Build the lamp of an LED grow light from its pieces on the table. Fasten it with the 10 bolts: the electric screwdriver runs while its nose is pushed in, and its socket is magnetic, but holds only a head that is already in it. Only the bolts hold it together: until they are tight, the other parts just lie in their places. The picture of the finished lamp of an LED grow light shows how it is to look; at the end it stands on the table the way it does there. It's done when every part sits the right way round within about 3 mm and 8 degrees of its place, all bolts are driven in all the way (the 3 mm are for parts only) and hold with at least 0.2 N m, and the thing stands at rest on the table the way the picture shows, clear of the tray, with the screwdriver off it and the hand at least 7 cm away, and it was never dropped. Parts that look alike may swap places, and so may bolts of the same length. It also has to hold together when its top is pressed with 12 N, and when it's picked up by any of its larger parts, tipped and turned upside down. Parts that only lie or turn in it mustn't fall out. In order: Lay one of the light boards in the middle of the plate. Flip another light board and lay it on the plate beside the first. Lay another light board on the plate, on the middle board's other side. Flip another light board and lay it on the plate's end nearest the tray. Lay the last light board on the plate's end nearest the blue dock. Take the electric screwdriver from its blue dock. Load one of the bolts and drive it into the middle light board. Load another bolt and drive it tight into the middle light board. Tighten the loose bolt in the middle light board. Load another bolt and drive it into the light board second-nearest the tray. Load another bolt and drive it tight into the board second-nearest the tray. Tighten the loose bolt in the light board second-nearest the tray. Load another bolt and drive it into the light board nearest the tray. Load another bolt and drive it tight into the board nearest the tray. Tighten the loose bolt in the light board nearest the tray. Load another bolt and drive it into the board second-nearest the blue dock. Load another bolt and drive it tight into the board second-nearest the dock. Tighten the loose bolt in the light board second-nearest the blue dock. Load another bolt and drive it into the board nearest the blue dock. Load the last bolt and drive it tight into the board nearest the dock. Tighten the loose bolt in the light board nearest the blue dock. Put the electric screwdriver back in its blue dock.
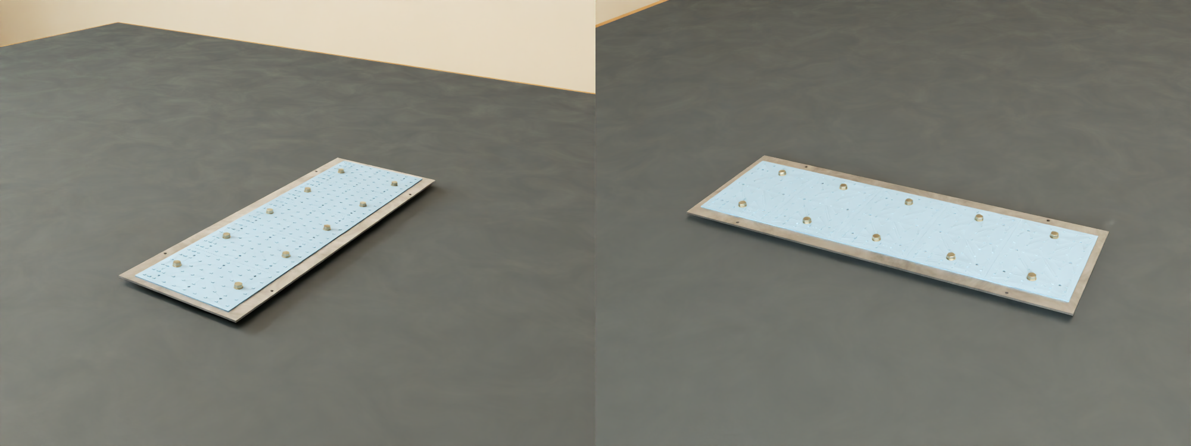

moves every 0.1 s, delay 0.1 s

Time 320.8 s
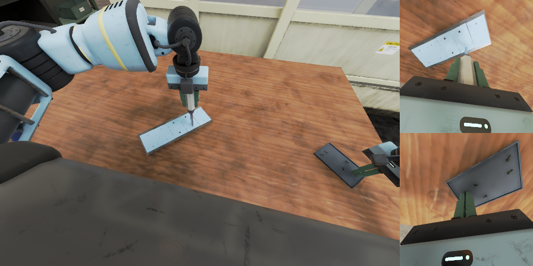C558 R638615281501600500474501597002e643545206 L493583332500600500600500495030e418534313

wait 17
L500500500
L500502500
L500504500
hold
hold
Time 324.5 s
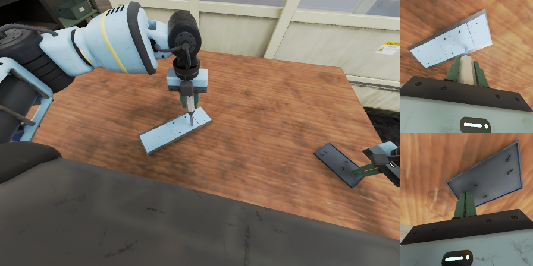C558 R638615281501600500474501597002e643545206 L493585332500600500600500495030e418536313

L500509500
R500500500
hold
hold
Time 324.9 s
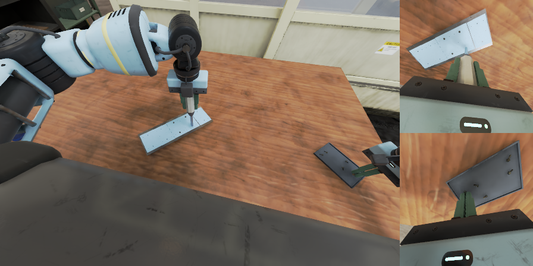C558 R638615281501600500474501597002e643545207 L493586332500600500600500495030e418536314

hold
hold
hold
hold
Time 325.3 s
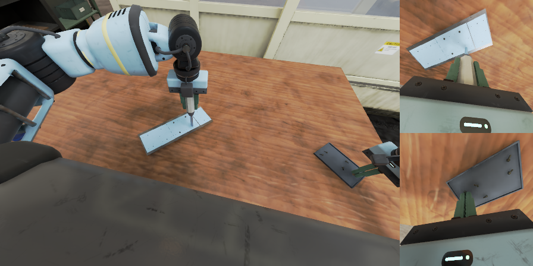C558 R638615281501600500474501597002e643545206 L493586332500600500600500495030e418536313

hold
hold
hold
hold
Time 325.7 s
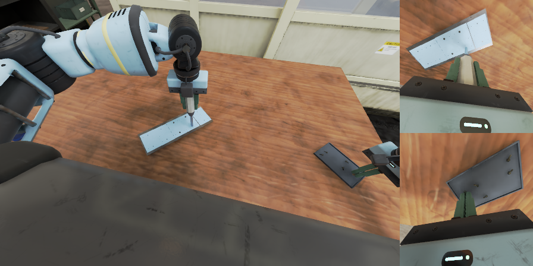C558 R638615281501600500474501597002e643545206 L493587332500600500600500495030e418536313

hold
hold
hold
hold
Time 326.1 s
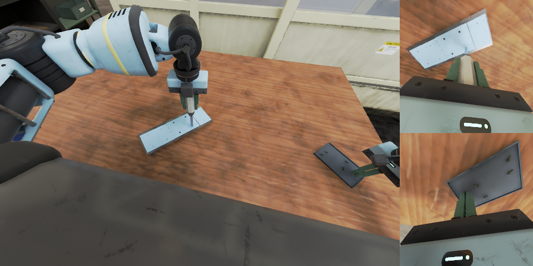C558 R638615281501600500474501597002e643545206 L493587332500600500600500495030e418536313

hold
hold
hold
hold
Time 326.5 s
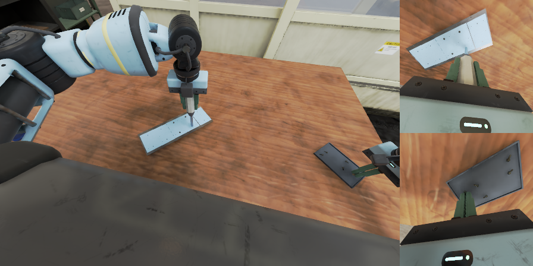C558 R638615281501600500474501597002e643545206 L493587332500600500600500495030e418536313

hold
hold
hold
hold
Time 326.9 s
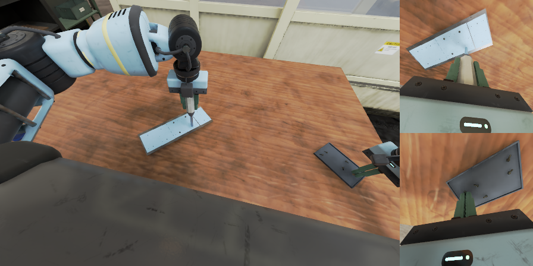C558 R638615281501600500474501597002e643545206 L493587332500600500600500495030e418536313

hold
hold
hold
hold
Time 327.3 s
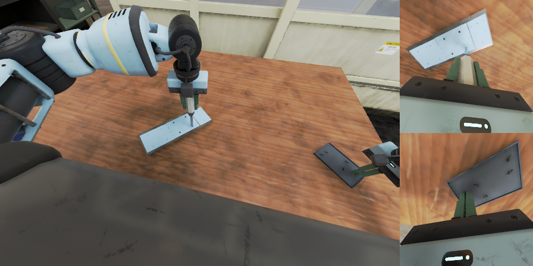C558 R638615281501600500474501597002e643545206 L493587332500600500600500495030e418536313

hold
hold
hold
hold
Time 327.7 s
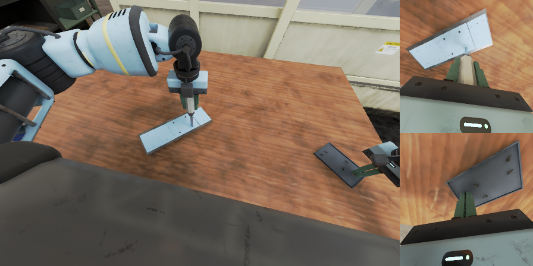C558 R638615281501600500474501597002e643545206 L493587332500600500600500495030e418536313

hold
hold
hold
hold
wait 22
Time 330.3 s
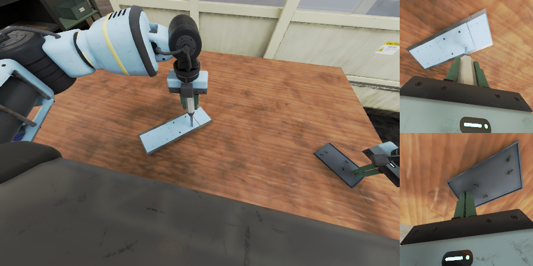C558 R638615281501600500474501597002e643545206 L493587332500600500600500495030e418536313

hold
hold
hold
hold
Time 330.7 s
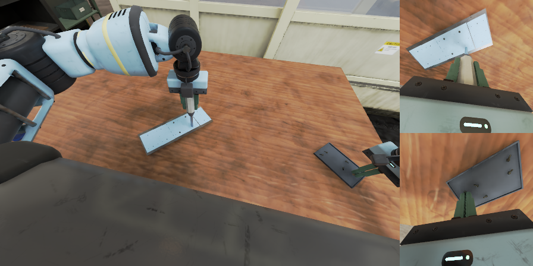C558 R638615281501600500474501597002e643545206 L493587332500600500600500495030e418536313

L498503501499500498500
L495500503497500495500
L491499506495500492500
L488501507493500489500
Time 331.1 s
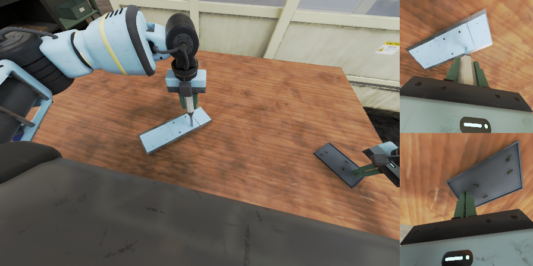C558 R638615281500600500474501597002e643545206 L492586333503600498600497495030e416537313

L486502508492500486500
L485503509491500485500
L485504510491500485500
L486504509492500486500
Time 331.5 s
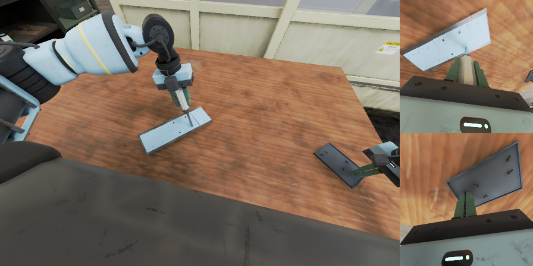C558 R638615281501600500474501597002e643545206 L485587337525595484596474497030e403544308

L488504507493500488500
L490502506494500490500
L493500504496499493500
L497497502
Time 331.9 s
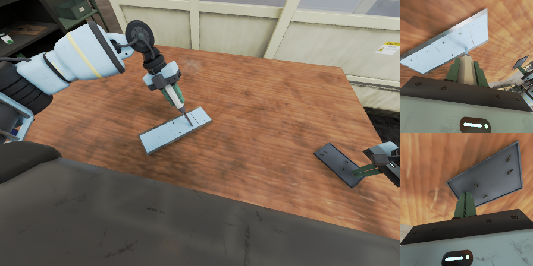C558 R638615281501600500474501597002e643545206 L480589340540588475591459500030e398547305

L499491501501500501500
L500483502503500504500
L502477504506500511500
L506476508512501521500
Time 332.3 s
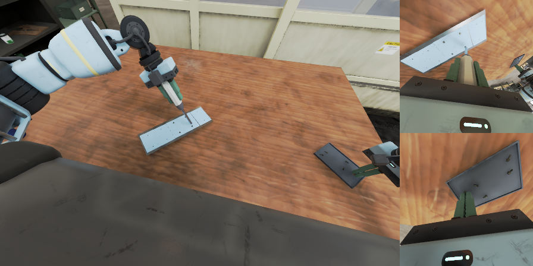C558 R638615281501600500474501597002e643545206 L480585340540588476591459501030e398546305

L509480510515501525500
L510489508514500524500
L508499504511500518500
L505507501506500509500
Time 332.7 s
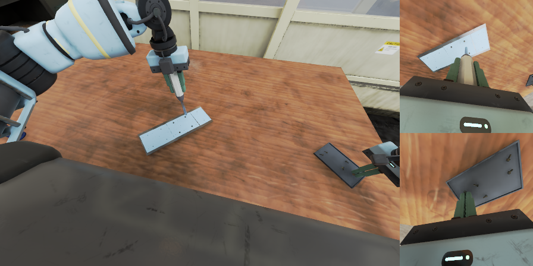C558 R638615281501600500474501597002e643545206 L483578344505600496600494495030e413534312

L502509500502500503500
hold
L500501500
hold
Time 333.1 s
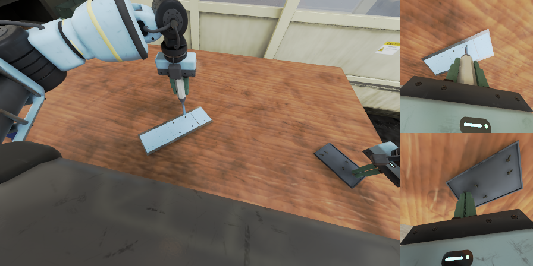C558 R638615281501600500474501597002e643545206 L484581344500600500600500495030e414534312

hold
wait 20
L500500500
L501505501
L501511502
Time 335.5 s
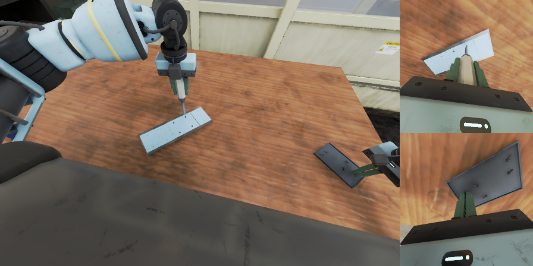C558 R638615281501600500474501597002e643545206 L484581344500600500600500495030e414534312

L501510502
hold
hold
hold
hold
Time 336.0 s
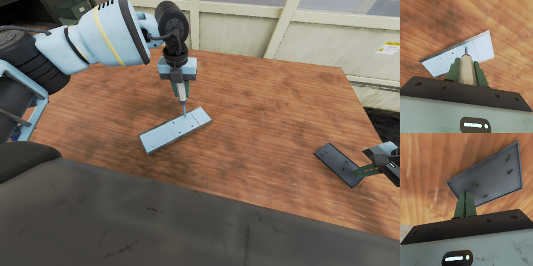C558 R638615281501600500474501597002e643545206 L485584345500600500600500495030e415536312

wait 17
L500500500
L500504500
L500508500
L500509499e499509500
Re500497500 L500509499
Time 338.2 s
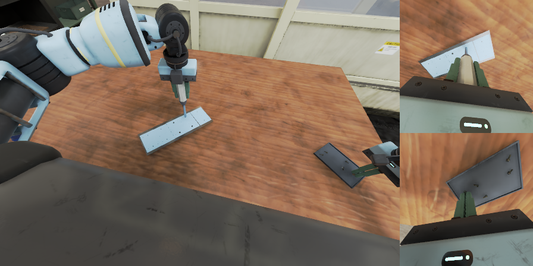C558 R638615281501600500474501597002e643545206 L485586345500600500600500495030e415537313

hold
hold
hold
hold
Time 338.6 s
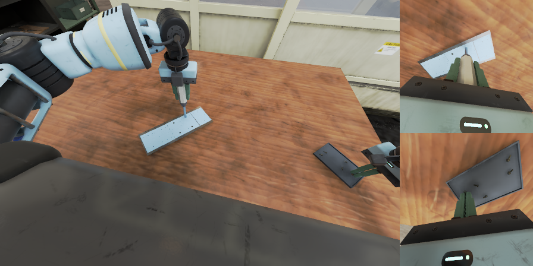C558 R638615282501600500474500597002e643545207 L485587345500600500600500495030e415538313

hold
hold
hold
hold
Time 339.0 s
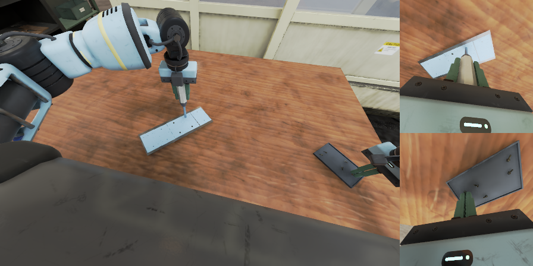C558 R638615282501600500474500597002e643545207 L485587345500600500600500495030e415538313

hold
hold
hold
hold
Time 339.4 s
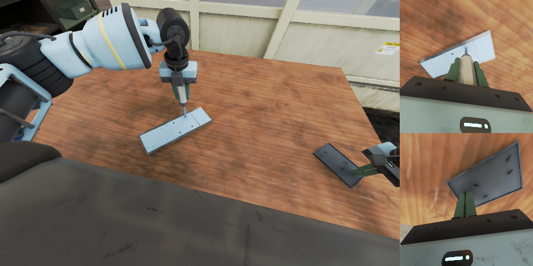C558 R638615282501600500474500597002e643545207 L485587345500600500600500495030e415538313

hold
hold
hold
hold
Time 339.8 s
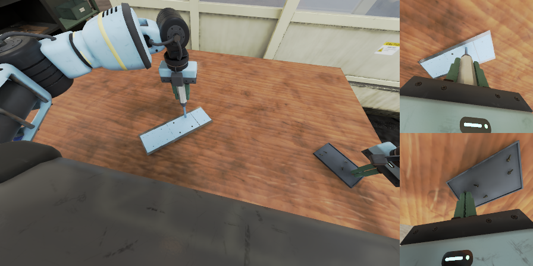C558 R638615281501600500474500597002e643545207 L485587345500600500600500495030e415538313

L500504500
hold
hold
hold
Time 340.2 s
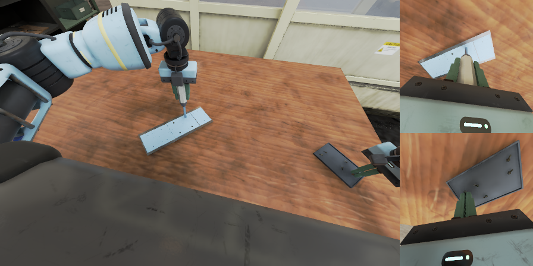C558 R638615281501600500474501597002e643545207 L485587345500600500600500495030e415538313

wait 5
R499493501500500501500 L499502497503500499500
R496483502500500503500 L497499493507500497500
R484478505499501508500 L495499489511500496500
R469478510497501514500 L494501487513500495500
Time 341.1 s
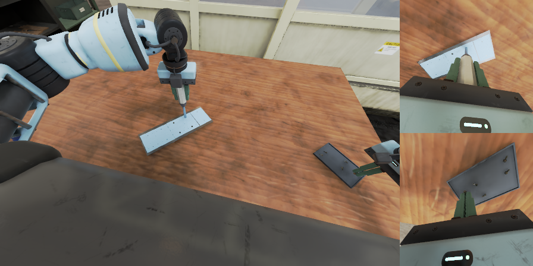C558 R637612282498600500474500597002e643544206 L484587344502600505600499495030e412538312

R457483514497501516500 L494503486515500495500
R450489517497501517500 L494505484516500494500
R447493517497502517500e497507524 L494506484517500494500
R447496517497502516500 L495507485515500495500
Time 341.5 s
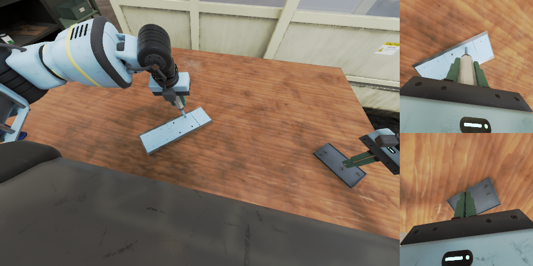C558 R617604288473596495476498597002e642547216 L481588336511595530599490493030e398541306

R448497517497501516500 L496505488512500496500
R448498517497501516500 L497503490509500496500
R448499517497501515500 L498500494505500497500
R447500517498501515500e491513525 L499496497502500499500
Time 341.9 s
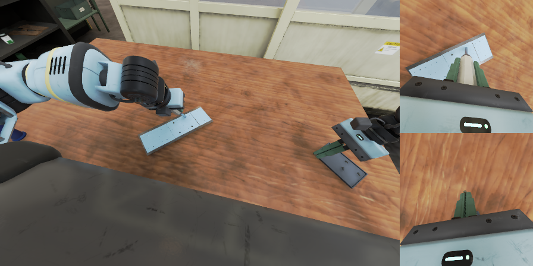C558 R597602294454588492478498598002e640550224 L480590331516588545599486492030e393543303

R447501517498501515500 L500490499500500500500
R447501517497501515500 L501484497499500501500
R447502516497501515500 L504477494496500501500
R447502516497501514500 L507473491494500502500
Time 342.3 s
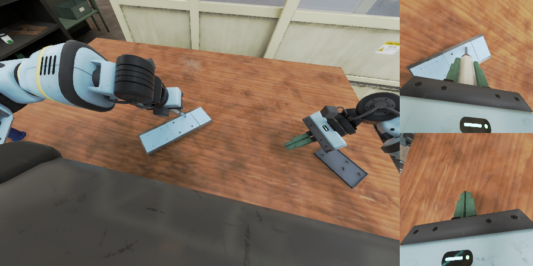C558 R574602301436576489480498598002e635557235 L480586330517587546599485491030e393541303

R448502516498501514500 L513470488491500503500
R449502515498501514500e481518522 L518470486490500504500e527478514
R449502514497501514500 L522471485489500505500
R448501515497501514500 L524473485488500505500
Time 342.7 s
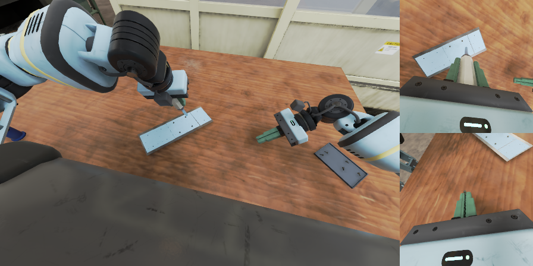C558 R548603309419558486482498598002e624567248 L486572324512594533599490493029e405531309

R447501515497501514500 L524476484488500504500
R447501513497501514500 L524479484488500504500
R447501510498501513500 L524484485487500505500e533483506
R448500507498501513500e469520514 L523491487487500505500e530481503
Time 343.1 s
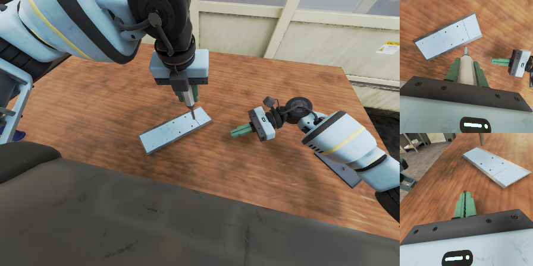C558 R528603314410541484483499598002e614575255 L495563318506598517600495495030e416526312

R455499504498501511500 L517500491490500503500
R464501499498501508500 L510508495493500502500
R474496499500501505500 L505507499497500501500
R483501497 L502509499
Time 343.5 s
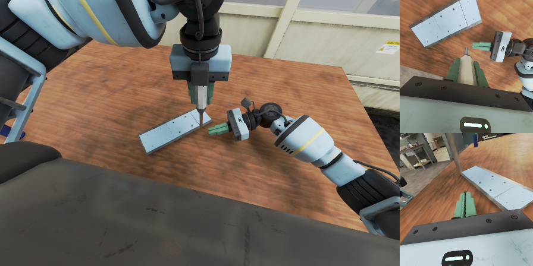C558 R508603316405525484484500599002e602582260 L503562314501600501600499495030e426522314

R492501498 L501505500
hold
hold
L500499500499500500500
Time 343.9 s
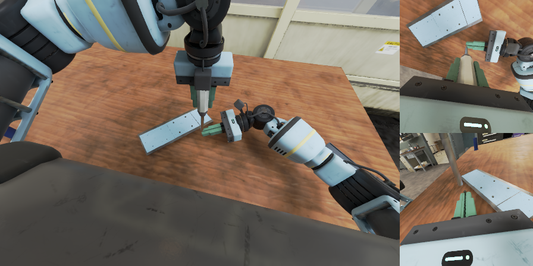C558 R503603315404524485484499599002e600584260 L503565314500600500600500495030e427524314

hold
L500500500500500500500
hold
hold
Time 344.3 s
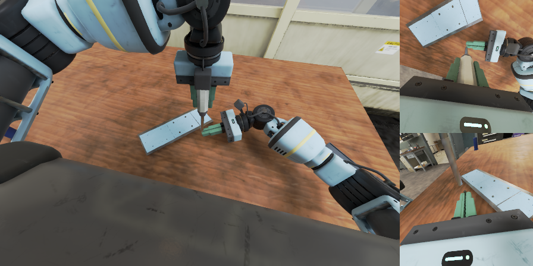C558 R503603315404524485484499599002e600584260 L503565314500600500600500495030e427524314

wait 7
R500498499
R500493497
R500488496
R500490497
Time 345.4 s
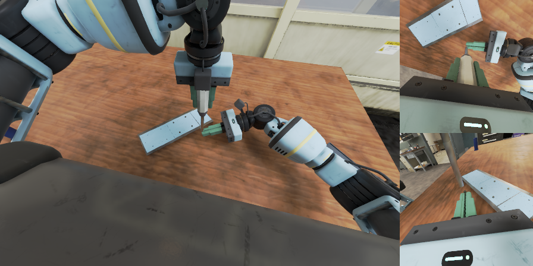C558 R503602314404524485484500599002e600583260 L503565314500600500600500495030e427524314

R500495499
hold
hold
hold
